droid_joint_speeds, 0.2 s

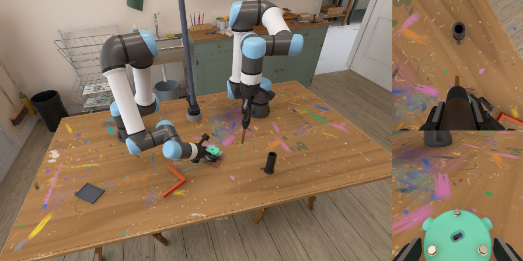R joints 16 23 124 131 40 -110, 396 5 52, -37 70 -61, 88 47 0, 85. L joints 18 -3 97 94 90 73, 464 148 317, -2 1 -100, 82 -57 -2, 34. Camera 1172 -193 853, -77 13 -63, 21 98 -6

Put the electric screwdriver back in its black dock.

[-0.09, -0.10, -0.02, -0.22, 0.02, -0.13, 0.00, -0.43, 0.05, -0.05, 0.00, 0.01, 0.99, 0.99]
